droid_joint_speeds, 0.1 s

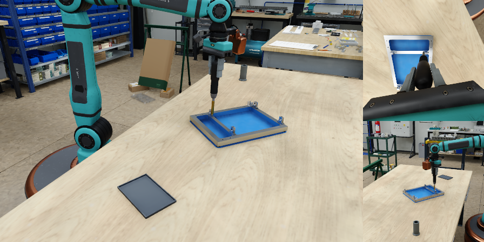R joints -8 -4 103 0 82 -47, 605 78 212, -2 -1 -100, -83 56 1, 35. Base. Camera 826 -944 518, -30 85 -44, 94 33 0

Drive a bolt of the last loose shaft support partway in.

[0.00, 0.01, -0.02, 0.00, 0.01, 0.00, 1.00, 0.000, 0.000, 0.00]
